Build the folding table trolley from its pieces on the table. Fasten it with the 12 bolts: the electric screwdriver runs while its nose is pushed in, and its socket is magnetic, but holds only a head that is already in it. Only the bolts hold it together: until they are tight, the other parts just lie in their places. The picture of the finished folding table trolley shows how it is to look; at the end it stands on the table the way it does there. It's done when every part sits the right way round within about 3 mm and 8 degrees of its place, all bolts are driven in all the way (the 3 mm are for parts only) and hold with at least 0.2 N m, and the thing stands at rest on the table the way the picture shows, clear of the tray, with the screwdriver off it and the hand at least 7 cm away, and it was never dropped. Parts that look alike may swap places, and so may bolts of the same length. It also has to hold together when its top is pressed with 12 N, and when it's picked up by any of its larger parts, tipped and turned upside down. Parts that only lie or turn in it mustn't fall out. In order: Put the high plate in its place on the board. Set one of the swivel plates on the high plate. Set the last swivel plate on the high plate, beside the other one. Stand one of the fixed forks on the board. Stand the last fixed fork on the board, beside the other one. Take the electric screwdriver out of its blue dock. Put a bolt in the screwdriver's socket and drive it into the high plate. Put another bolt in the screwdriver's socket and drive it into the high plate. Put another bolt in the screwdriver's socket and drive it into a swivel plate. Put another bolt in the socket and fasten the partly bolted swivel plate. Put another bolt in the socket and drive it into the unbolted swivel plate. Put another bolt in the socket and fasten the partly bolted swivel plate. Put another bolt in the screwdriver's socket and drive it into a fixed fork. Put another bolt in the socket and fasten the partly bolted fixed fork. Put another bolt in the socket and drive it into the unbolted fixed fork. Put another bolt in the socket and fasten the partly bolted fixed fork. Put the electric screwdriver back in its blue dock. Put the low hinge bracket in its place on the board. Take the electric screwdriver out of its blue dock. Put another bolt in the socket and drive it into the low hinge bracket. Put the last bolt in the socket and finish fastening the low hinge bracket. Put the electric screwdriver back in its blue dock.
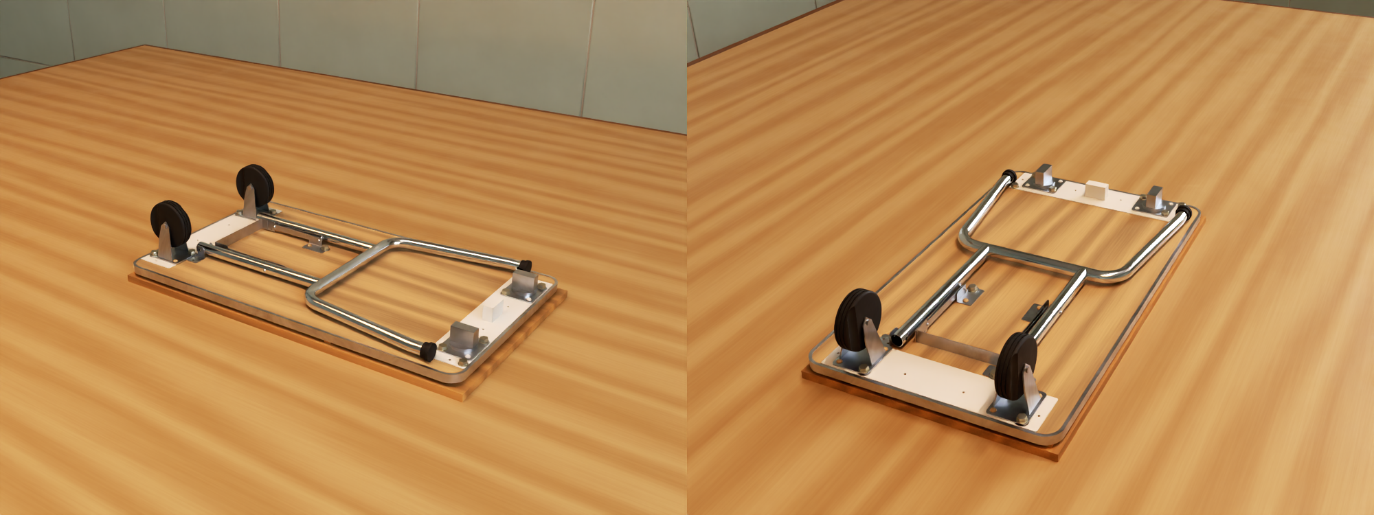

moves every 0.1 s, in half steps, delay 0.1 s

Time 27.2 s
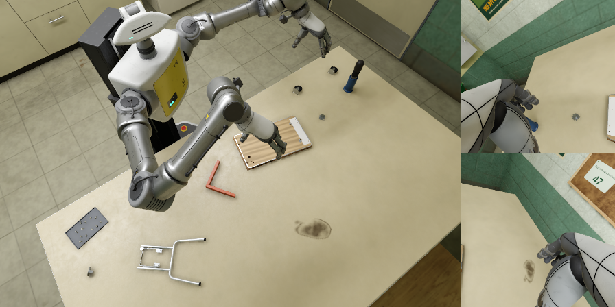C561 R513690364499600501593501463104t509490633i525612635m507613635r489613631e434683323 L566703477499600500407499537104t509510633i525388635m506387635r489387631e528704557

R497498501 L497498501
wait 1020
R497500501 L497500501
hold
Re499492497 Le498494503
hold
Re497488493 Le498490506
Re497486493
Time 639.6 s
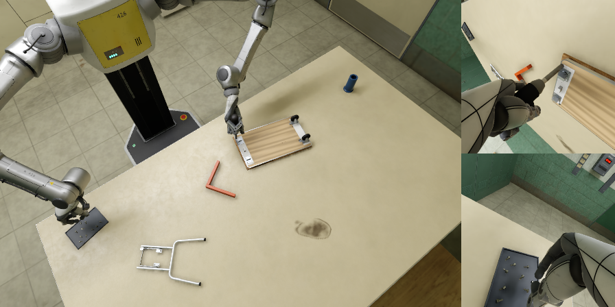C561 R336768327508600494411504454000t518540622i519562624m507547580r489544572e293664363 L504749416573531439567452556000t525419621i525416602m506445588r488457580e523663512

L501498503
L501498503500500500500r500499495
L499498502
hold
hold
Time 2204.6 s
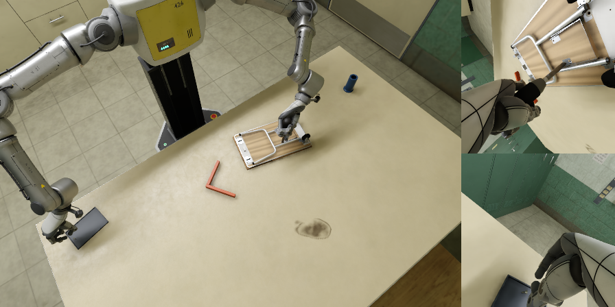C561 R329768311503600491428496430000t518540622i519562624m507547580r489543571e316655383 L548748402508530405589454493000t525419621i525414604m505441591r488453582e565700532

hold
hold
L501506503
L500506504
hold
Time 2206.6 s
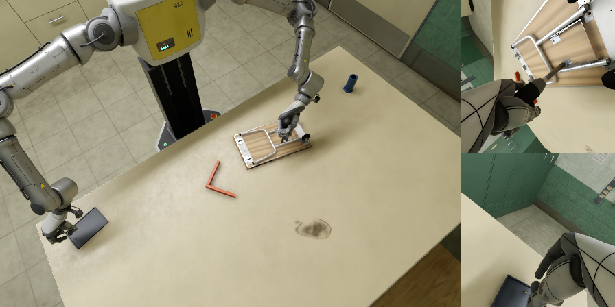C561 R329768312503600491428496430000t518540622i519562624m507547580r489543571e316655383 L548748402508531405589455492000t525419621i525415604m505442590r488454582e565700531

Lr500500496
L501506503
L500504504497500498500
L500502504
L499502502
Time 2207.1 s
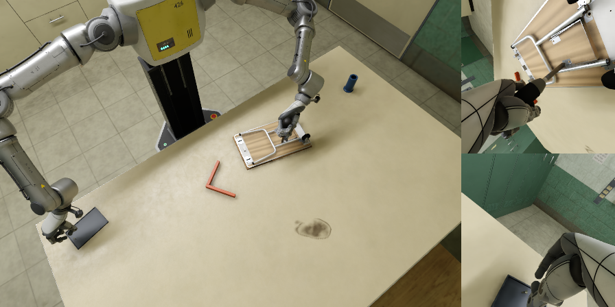C561 R329768311503600491428496430000t518540622i519562624m507547580r489543571e316655383 L548748402508531405589454492000t525419621i525415604m505442590r488454582e565700531

L499502502498500499500
hold
L499508502494502498500
L499510502
L501512503
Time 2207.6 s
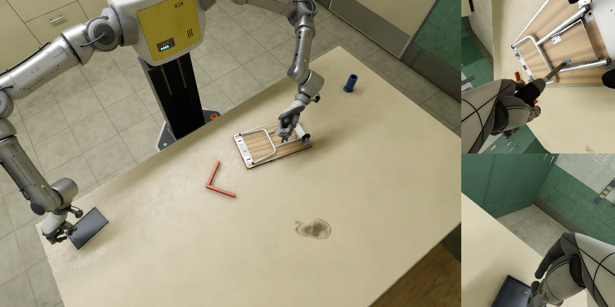C561 R329768311503600491428496430000t518540622i519562624m507547580r489543571e316655383 L548748401507531405589454492000t525419621i525415604m505442590r488454582e565700531

L501512503497500498500
Lm500501497
hold
hold
hold
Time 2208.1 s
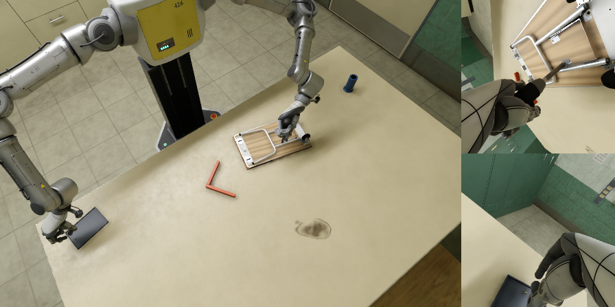C561 R329768312503600491428496430000t518540622i519562624m507547580r489543571e316655383 L548748401507531405588454492000t525419621i525415604m505442590r488454582e565700531

L501510503494500498500m500501497
hold
hold
hold
hold
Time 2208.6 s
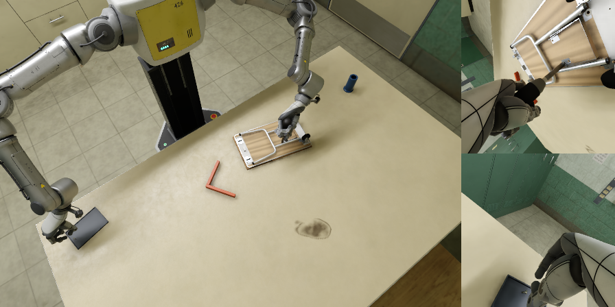C561 R329768312503600491428496430000t518540622i519562624m507547580r489543571e316655383 L548749401507531405589454492000t525419621i525415604m505442590r488454582e565701531

hold
hold
hold
hold
hold
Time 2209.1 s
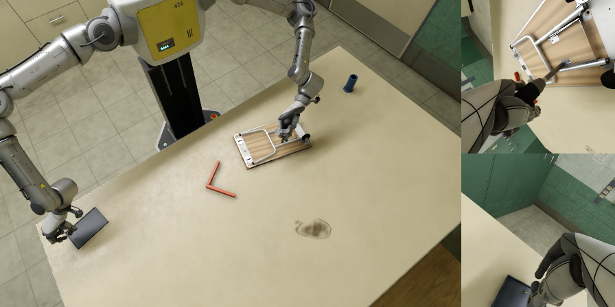C561 R329768312503600491428496430000t518540622i519562624m507547580r489543571e316655383 L548749401507530405589454492000t525419621i525415604m505442590r488454582e565701531

hold
hold
hold
hold
hold
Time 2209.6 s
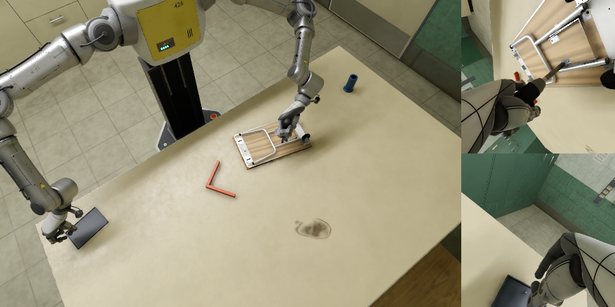C561 R329768312503600491428496430000t518540622i519562624m507547580r489543571e316655383 L548749401507530405589454492000t525419621i525415604m505442590r488454582e565701531

hold
hold
hold
hold
hold
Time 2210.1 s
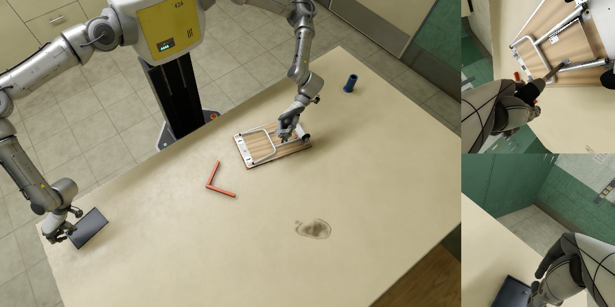C561 R329768311503600491428496430000t518540622i519562624m507547580r489543571e316655383 L548749401507530405589454492000t525419621i525415604m505442590r488454582e565701531

hold
hold
hold
hold
hold
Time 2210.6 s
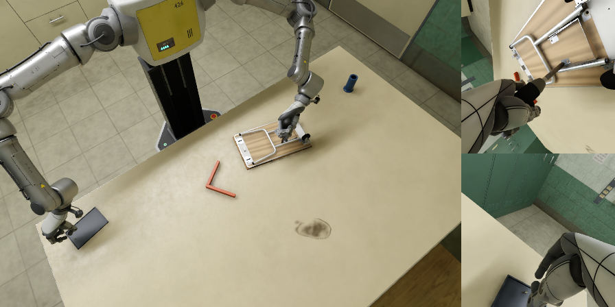C561 R329768311503600491428496430000t518540622i519562624m507547580r489543571e316655383 L548749401507530405588454492000t525419621i525415604m505442590r488454582e565701531

hold
Lm500501497r499500496
hold
hold
hold
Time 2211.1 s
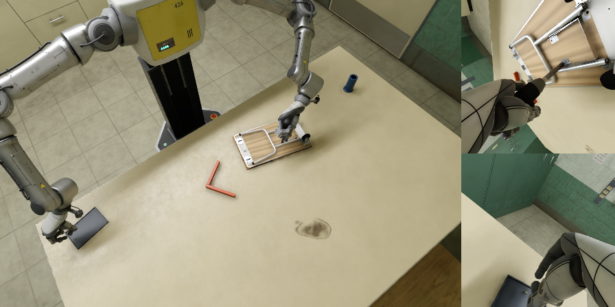C561 R329768311503600491428496430000t518540622i519562624m507547580r489543571e316655383 L548749401508530405588454493000t525419621i525415604m506443590r487455582e565701531

hold
hold
hold
hold
L500506504
L500508504
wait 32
L501506503
L501504503498500499500
L501500503
L501498503500500500500
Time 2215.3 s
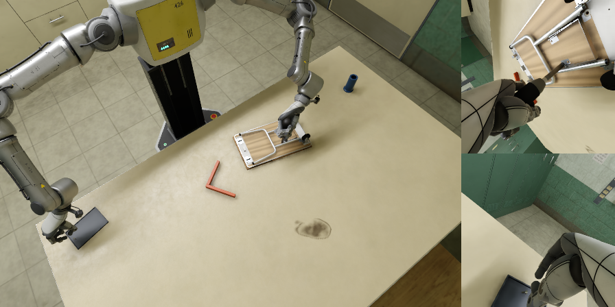C561 R329768312503600491428496430000t518540622i519562624m507547580r489543571e316655383 L548749401507530405588454492000t525419621i525415604m506443590r487455581e565701531

L500498504
hold
hold
L501506503497500498500
L499508502
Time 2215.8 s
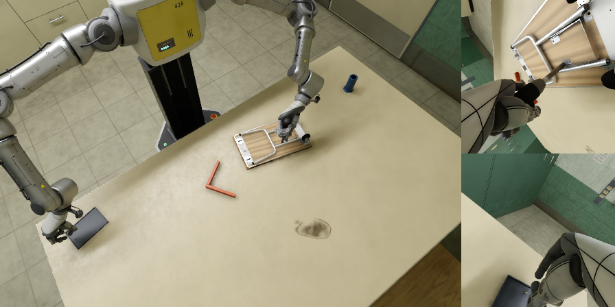C561 R329768311503600491428496430000t518540622i519562624m507547580r489543571e315655383 L548748402507531405589454492000t525419621i525415604m506443590r487455581e565700531

L499510502497500498500
L501510503
Lm500501497r500500495
hold
hold
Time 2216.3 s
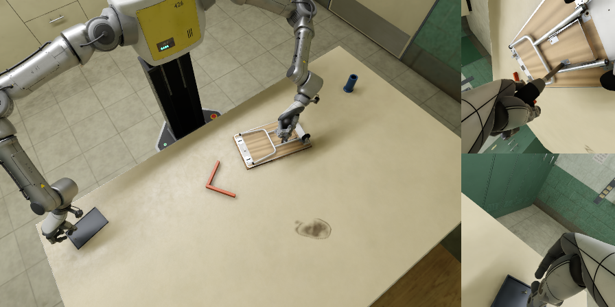C561 R329768312503600491428496430000t518540622i519562624m507547580r489543571e316655383 L548749401508530405588454493000t525419621i525415604m506443590r487455581e565701531

hold
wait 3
L501506503496500500500
hold
hold
hold
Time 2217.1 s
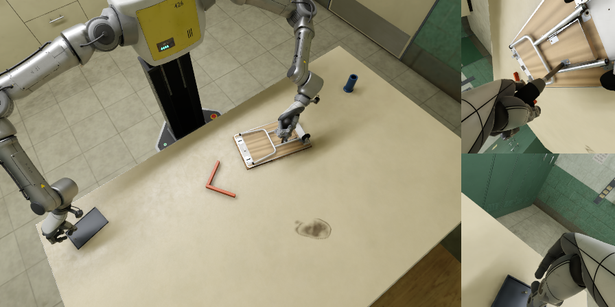C561 R329768312503600491428496430000t518540622i519562624m507547580r489543571e316655383 L548749401508530405588454493000t525419621i525415604m506443589r487455581e565701531

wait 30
R501502503500498500500 L501504503
R502514504498494499500 L499496502500500500500
R503526502498490499500 L497490505499500497500
R503532502500488500500 L489490514491500487500
R502530504500488500500 L477490521481500478500m500501496
R500528504 L467490529475500472500
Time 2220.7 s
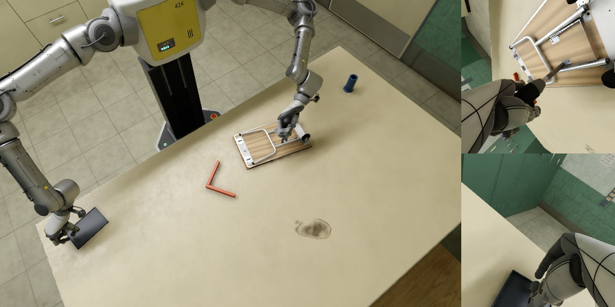C561 R330773311504600491433496426000t518540622i519562624m507547580r489543571e316658383 L547748402509529405587451493000t525419621i525415604m506443590r487456581e565700533

R498524503497498501500 L464492534473500471500
R501520503 L465494532472500470500
R501512503 L466498531472500470500
R501504503 L467504529475500472500
Rt500502500i500497500 L475504524481500478500
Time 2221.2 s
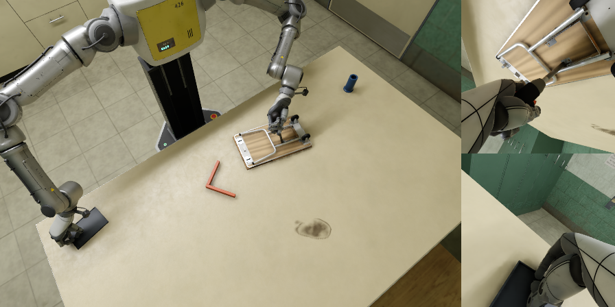C561 R329780312504599490436495424000t518540622i519562624m507547580r489543571e317663382 L539745409512503401570429506000t525419621i525415604m506443589r487456581e555710547

Rt501505500i501495500 L487500513489498488500
L497494505
Rt501505500i501496500 L498488503
Rt500503499i500497499m500500499r500500499 L497484505
Rt500503499i500497499m500500497r500501497
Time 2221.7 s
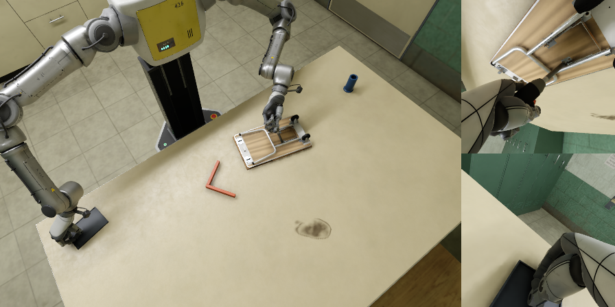C561 R330780312504599490436495424000t519544622i520557624m507547580r489543571e317663382 L535744412513493401563423513000t525419621i525415604m506443589r487456581e548717552

Ri500496498m500500496r500500497
Rr500500497 L501498503500500500500
Rm500500497r500500498
Rr500501498
Rm500500498 L499498502
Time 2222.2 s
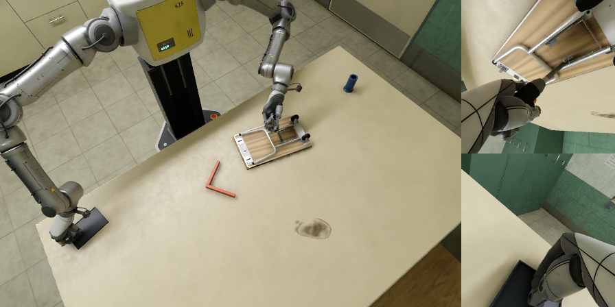C561 R330780312504599490436495424000t519544623i519557624m507547576r489544567e317663382 L535743413513493401563423514000t525419621i525415604m506443589r487456581e548717552

hold
hold
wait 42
R501496503
R501490503
R499484502
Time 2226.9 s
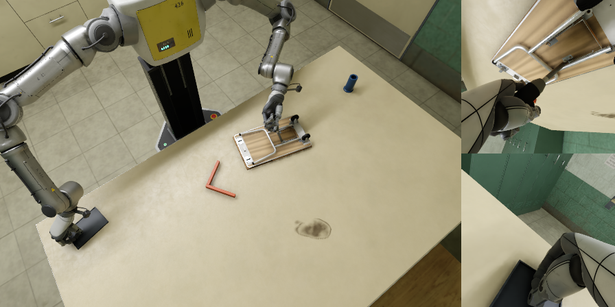C561 R330780312504599490436495424000t519544623i519556624m507547574r489545566e317663382 L535743413513492401563423514000t525419621i525415604m506443589r487456581e548717552

R499478502
R501470503
R501464503
R501464503
R502468501
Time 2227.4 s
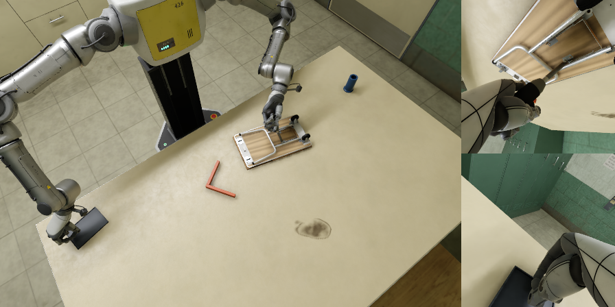C561 R329774312504599490436495424000t519544623i519556624m507547574r489545566e316659383 L535743413513492401563423514000t525419621i525415604m506443589r487456581e548717552

R502478501
R501486503
R501492503
hold
hold
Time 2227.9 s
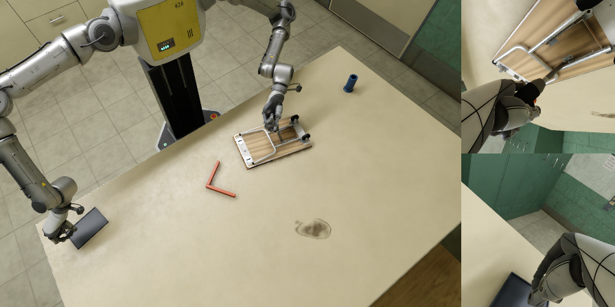C561 R330769312504599490436495424000t519544623i519556624m507547574r489545566e315655384 L535743413513492401563423514000t525419621i525415604m506443589r487456581e548717552

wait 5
R501496503
hold
hold
hold
hold
Ri500498499m500500502r500499501
Rt500501500i500499500m500499503r500499503
Rt500498500i500502500m500499504r500499504
Rt499495500i499505500r500500504
Rm500500502
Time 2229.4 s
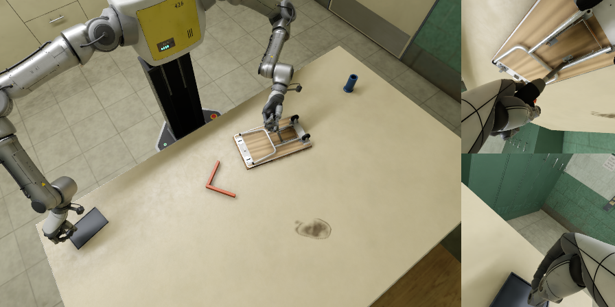C561 R330769312504599490436495424000t519544623i519557624m507546577r489543569e315655384 L535743413513492401563423514000t525419621i525415604m506443589r487456581e548717552

Rm500501502
hold
hold
hold
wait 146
R500496504499504497500 L500488504
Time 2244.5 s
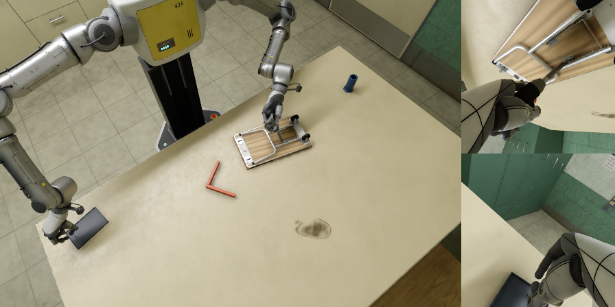C561 R330769312504599490436495424000t518539623i519562624m507547580r489544571e315655384 L535743413513492401563423514000t525419621i525415604m506443589r487456581e548717552

R498490506500514493500 L495470508
R497490508500526486500 L496450514507498507500e508480505
R497496508498542477500 L509436515516496520500
R496502510497552472500 L526430514522492528500
R498506511496558469500 L544434514524490532500
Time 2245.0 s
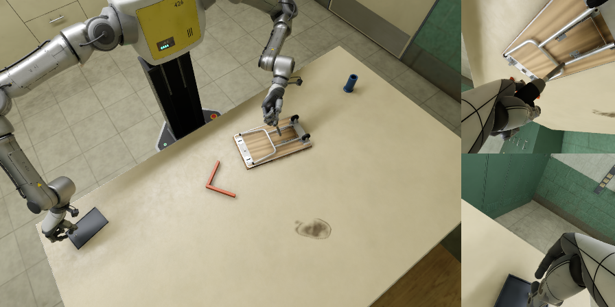C561 R329768313513598488422502438000t518539623i519562624m507547580r489544571e314654384 L535734415515499401567427511000t525419621i525415604m506443589r487456581e551712553

R499504509496560469500 L558440513521490530500e558410494
R497502508497560472500 L566446511519490526500
R496502510497560472500 L572448510515490521500
R496502510496560473500 L573450511511490516500
R498502511497562475500 L573452511509490513500
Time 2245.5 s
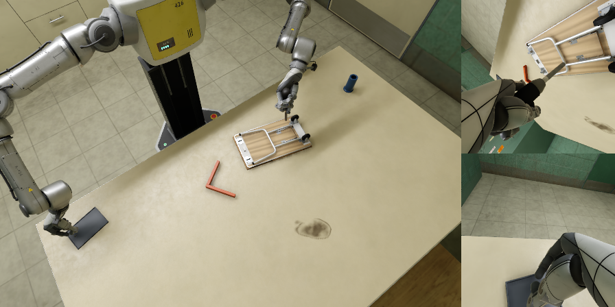C561 R329770314528592472404526489000t518539623i519562624m507547580r489544571e314657385 L550720418522521405583445506000t525419621i525415604m506443589r487456581e564688553

R499502509499562476500 L573452509508490510500
R499502509498562477500 L574456507506492509500
R499502509497562479500 L577458506504492505500
R500502507497562479500 L573458509502492504500
R500502507500564478500e505510496 L566458509501492503500
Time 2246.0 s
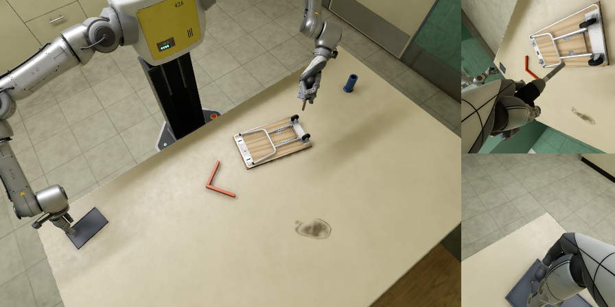C561 R328771316525584452422547541000t518539623i519562624m507547580r489544571e313659386 L571708420527529408587452511000t525419621i525415604m506443589r487456581e568674554

R500502507501564479500 L557464508502494501500
R498502506500562481500 L551470506503494499500
R500502507500562481500 L543472506
R501500506502564482500 L536472507500498500500
R501498506502564482500 L525480506
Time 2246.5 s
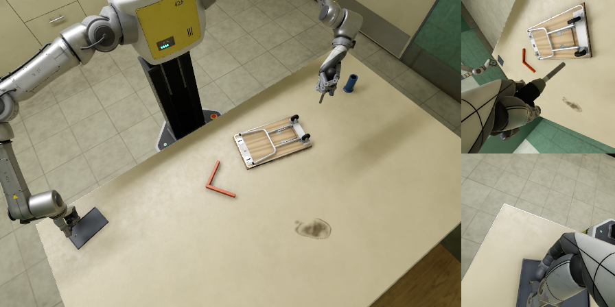C561 R328772317507581442469558576000t518539623i519562624m507547580r489544571e313662386 L586699421532530410587453515000t525419621i525415604m506443589r487456581e569670553

R501498506502564482500 L511490505
R501498506505564482500
R501498503505564482500
R502498501506564483500
R502498501506564483500
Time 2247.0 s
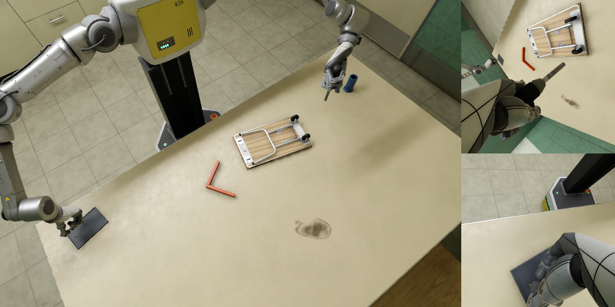C561 R328772318485584447529555578000t518539623i519562624m507547580r489544571e313665387 L590697421532530410587453515000t525419621i525415604m506443589r487456581e570669552

R502496501506562483500
R502494501509562482500
R503494499510564480500
R502494497510562480500
R500494496510562480500
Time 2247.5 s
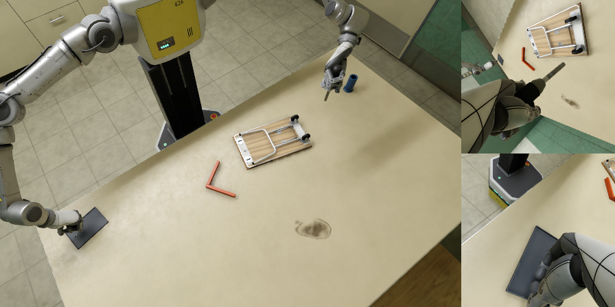C561 R329772318473591468578540549000t518539623i519562624m507547580r489544571e312669388 L590697421532530410587453515000t525419621i525415604m506443589r487456581e570669552

R500494496510562480500
R500492496511560479500
R499492494513558480500
R498490492513554480500
R497490493510548480500
